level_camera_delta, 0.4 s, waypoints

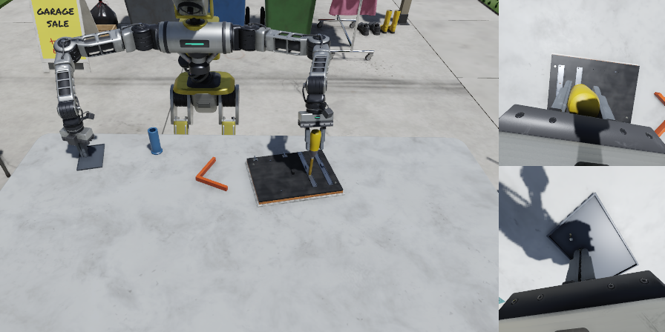R -660 963 1161, 0 100 0, 98 0 -22, 2. L 230 810 1022, 3 93 -37, -100 0 -9, 37. Base. Camera 978, 0 66 75, 100 0 0

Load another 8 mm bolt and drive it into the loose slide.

R500501500500500500498 L499503501500500500490
